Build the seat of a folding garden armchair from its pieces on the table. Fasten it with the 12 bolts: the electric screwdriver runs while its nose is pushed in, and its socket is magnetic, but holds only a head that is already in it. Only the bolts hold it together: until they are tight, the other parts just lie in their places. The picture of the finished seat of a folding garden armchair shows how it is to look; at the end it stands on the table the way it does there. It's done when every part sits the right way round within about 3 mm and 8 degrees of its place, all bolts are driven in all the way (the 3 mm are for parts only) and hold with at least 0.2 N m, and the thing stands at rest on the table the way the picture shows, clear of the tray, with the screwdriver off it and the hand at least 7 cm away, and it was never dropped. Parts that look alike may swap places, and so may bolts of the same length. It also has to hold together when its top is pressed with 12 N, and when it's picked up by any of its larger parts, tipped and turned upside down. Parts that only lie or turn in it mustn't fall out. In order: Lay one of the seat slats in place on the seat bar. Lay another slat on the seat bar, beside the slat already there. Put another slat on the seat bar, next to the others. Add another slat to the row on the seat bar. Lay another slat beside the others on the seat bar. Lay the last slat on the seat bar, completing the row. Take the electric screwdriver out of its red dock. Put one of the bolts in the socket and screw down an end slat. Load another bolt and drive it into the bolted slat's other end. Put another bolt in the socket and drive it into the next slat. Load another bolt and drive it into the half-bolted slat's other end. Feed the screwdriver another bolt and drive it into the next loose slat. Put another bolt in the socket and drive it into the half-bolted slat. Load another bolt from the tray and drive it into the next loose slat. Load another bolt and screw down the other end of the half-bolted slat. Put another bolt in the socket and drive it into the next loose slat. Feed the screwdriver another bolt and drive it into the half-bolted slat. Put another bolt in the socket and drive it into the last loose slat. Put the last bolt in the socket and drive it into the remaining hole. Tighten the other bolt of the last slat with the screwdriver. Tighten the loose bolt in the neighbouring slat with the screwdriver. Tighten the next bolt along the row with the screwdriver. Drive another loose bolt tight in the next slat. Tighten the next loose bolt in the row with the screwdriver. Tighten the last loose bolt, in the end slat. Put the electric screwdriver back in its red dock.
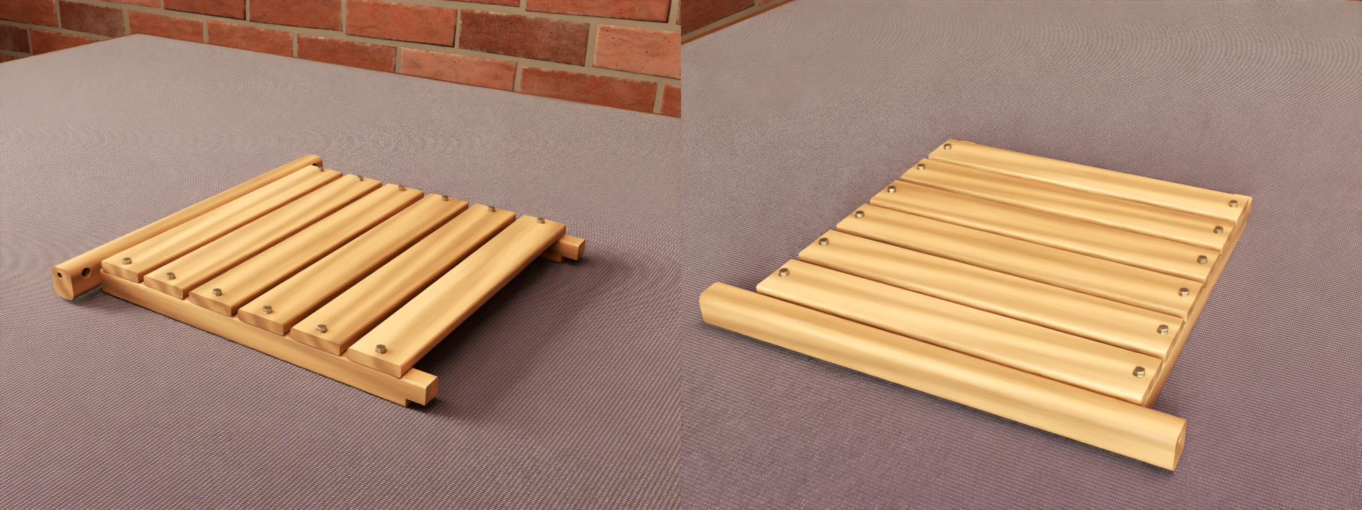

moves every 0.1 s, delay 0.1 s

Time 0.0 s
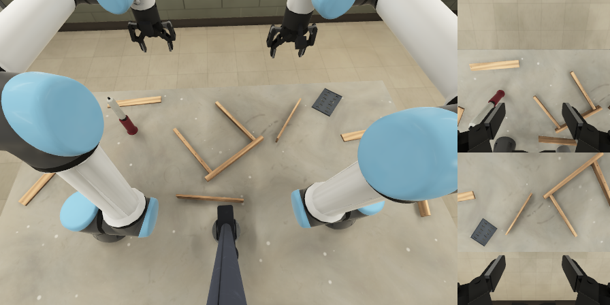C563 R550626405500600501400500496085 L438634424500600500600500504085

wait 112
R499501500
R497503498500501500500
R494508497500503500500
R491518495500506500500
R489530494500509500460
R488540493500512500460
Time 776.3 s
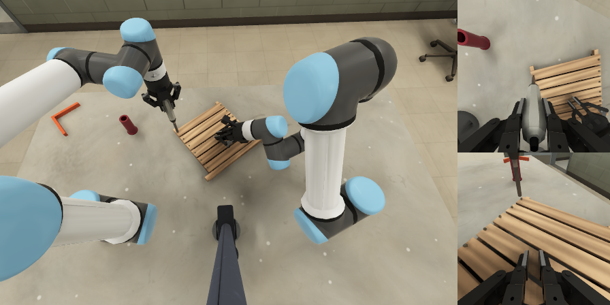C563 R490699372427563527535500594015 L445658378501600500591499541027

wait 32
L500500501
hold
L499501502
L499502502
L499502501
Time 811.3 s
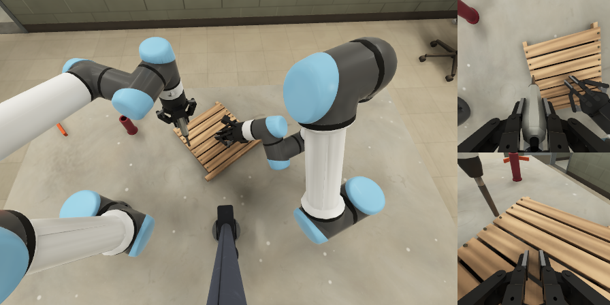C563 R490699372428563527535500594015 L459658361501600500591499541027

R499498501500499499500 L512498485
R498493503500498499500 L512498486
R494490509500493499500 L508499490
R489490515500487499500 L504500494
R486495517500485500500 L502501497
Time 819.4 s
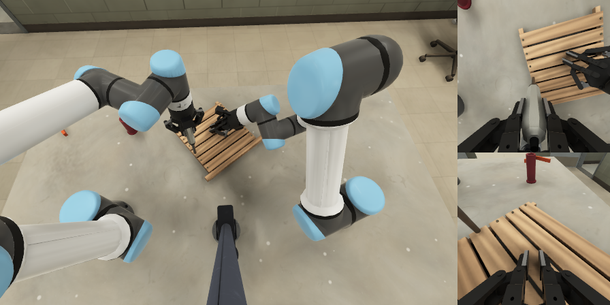C563 R483699381423563508510499600015 L465662354500600500591500541027

hold
L500503500
hold
hold
hold
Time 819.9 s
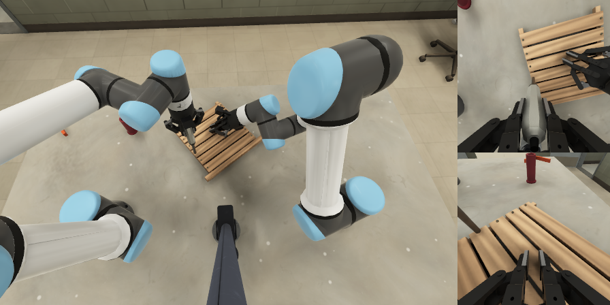C563 R483699381423563508510499600015 L465662354500600500591500541027

L500503500
hold
hold
L500503500
hold
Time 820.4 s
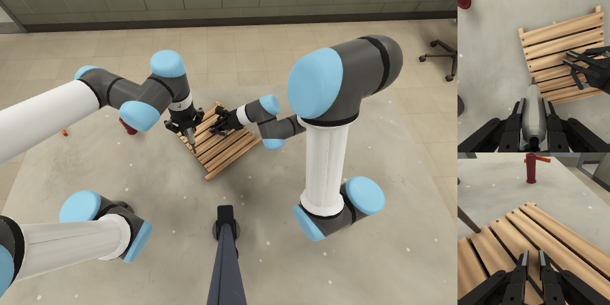C563 R483699381423563508510499600015 L465662354500600500591500541027

hold
L500503500
hold
hold
L500503499
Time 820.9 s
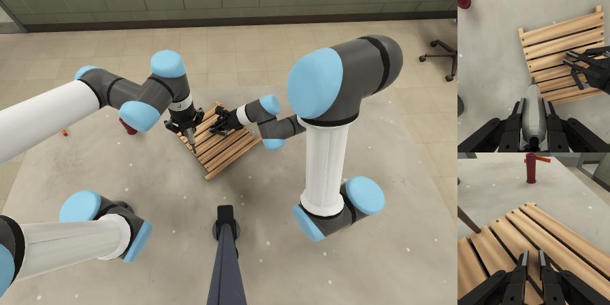C563 R483699381423563508510499600015 L465662354500600500591500541027

hold
hold
L500503500
hold
hold
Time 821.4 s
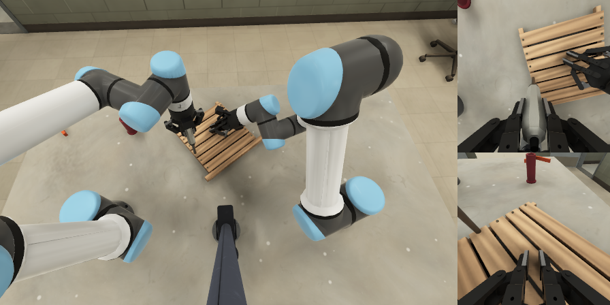C563 R483699381423563508510499600015 L465662354500600500591500541027

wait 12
L500501500
L500498500
L500495500
L500491499
L502488497
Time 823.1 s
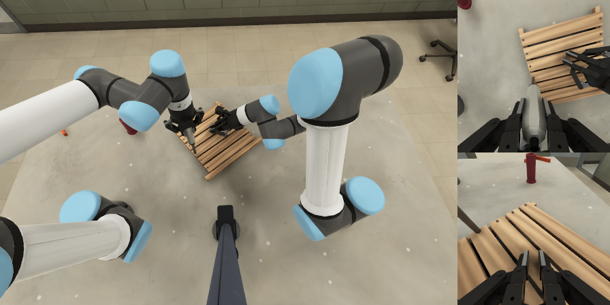C563 R483699381423563508510499600015 L465661354501600500591499541027

L506491494
L509495489500499500500
L511497486
L511498485
L511498486
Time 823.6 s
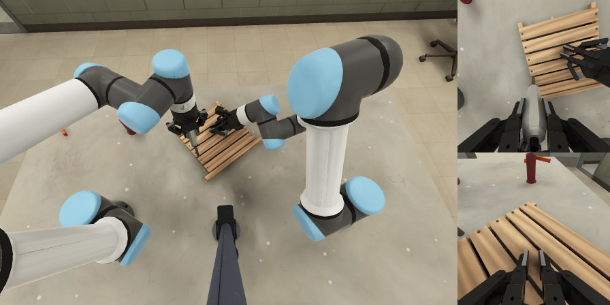C563 R483699381423563508510499600015 L469658349501600501591499542027

L508499489
L505500494
L502501497
hold
L500501500
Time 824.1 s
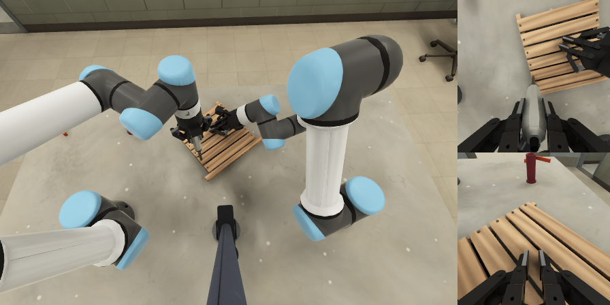C563 R483699381423563508510499600015 L472658344501600500591499541027

hold
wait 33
L500500501
L500501501
L499501501
L499502501
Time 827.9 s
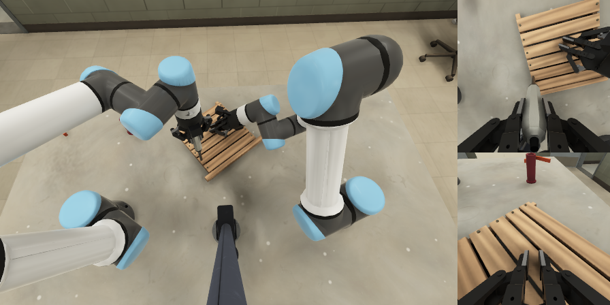C563 R483699381423563508510499600015 L472659345501600500591499542027

L500502501
L500501501
L500501501
hold
L500501500
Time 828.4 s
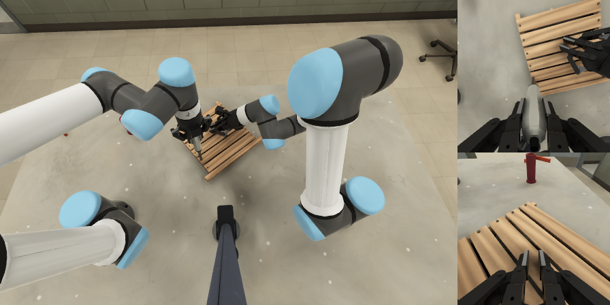C563 R483699381423563508510499600015 L472660345501600500591499542027

hold
L500501500
L500501500
hold
L500502499
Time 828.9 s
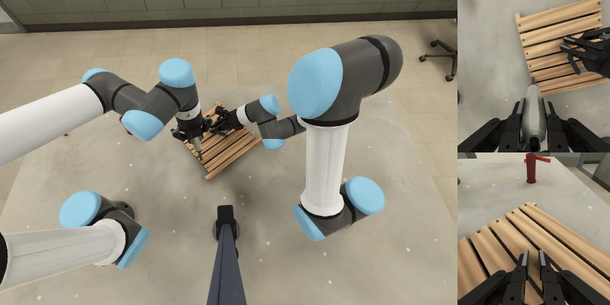C563 R483699381423563508510499600015 L472660345501600500591499542027

L500503499
hold
L500503500
L500504500
hold
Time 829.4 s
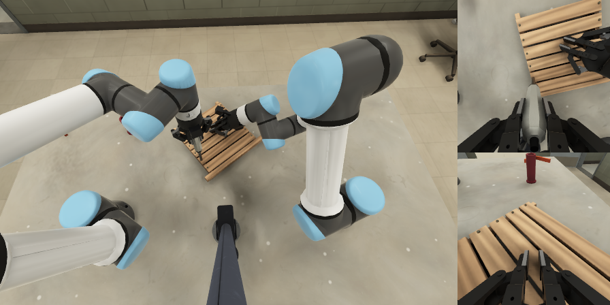C563 R483699381423563508510499600015 L472661345501600501591499541027

L499504500
L500504500
hold
L500503500
L500503500
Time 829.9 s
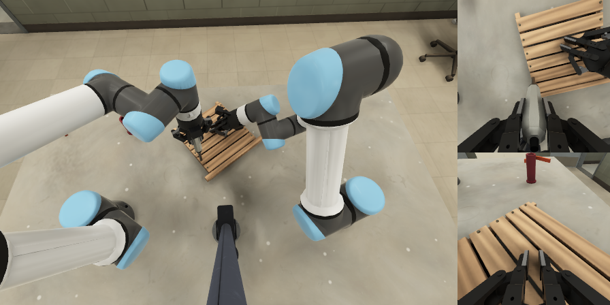C563 R483699381423563508510499600015 L472661345500600500591499542027

hold
L500503500
hold
hold
L500503499
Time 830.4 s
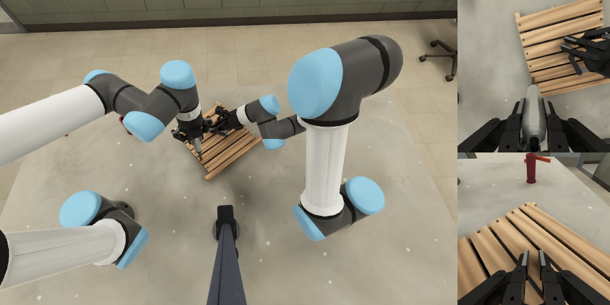C563 R483699381423563508510499600015 L472662345501600500591499542027

hold
L500503500
hold
L500503500
hold
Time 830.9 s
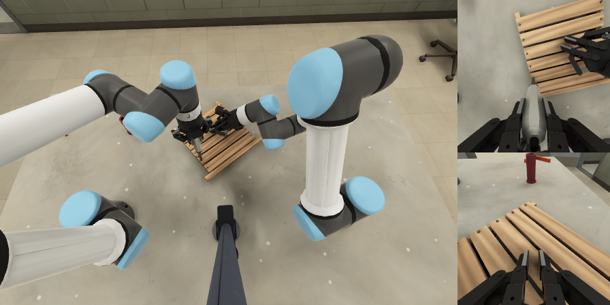C563 R483699381423563508510499600015 L472662345501600500591499542027

hold
hold
L500503499
hold
L500503500
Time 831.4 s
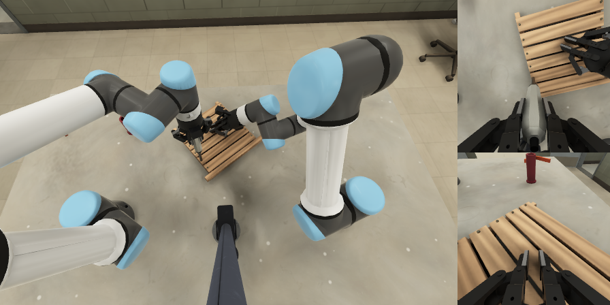C563 R483699381423563508510499600015 L472662345501600500591499542027

L500503500
hold
hold
L500503500
hold
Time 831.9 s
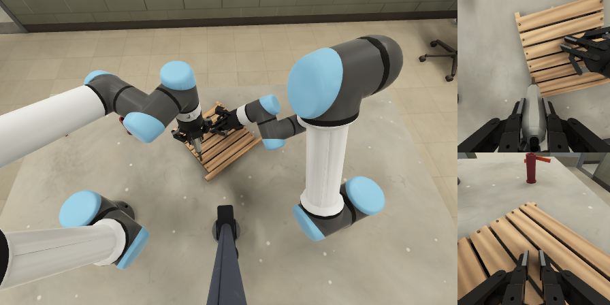C563 R483699381423563508510499600015 L472662345501600500591499542027

L500503500
hold
hold
hold
hold
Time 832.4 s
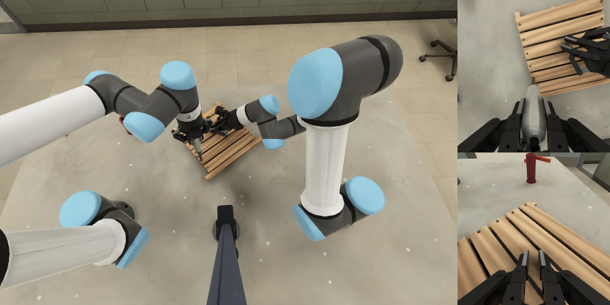C563 R483699381423563508510499600015 L472662345501600500591499542027

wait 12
L500502500
L500499500
L500495500
L500492499
L502489497
L505490494
L508494491
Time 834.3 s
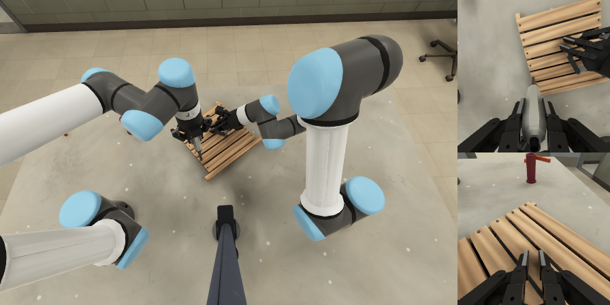C563 R483699381423563508510499600015 L472659345501600500591499541027

L511496487
L512498485
L511498486
L509499489
L505500493
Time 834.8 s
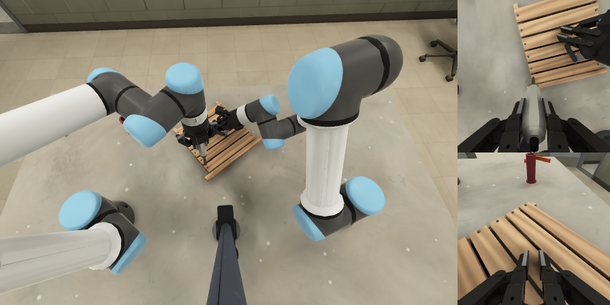C563 R483699381423563508510499600015 L477658338501600501591499542027

L502501497
L501501499
hold
L500500500
L500500500
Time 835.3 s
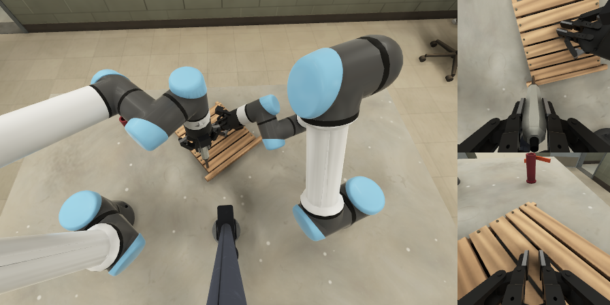C563 R483699381423563508510499600015 L479658336501600500591499542027

L500500500
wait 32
L500500501
L499501502
L499501502
L499501502
L499501502
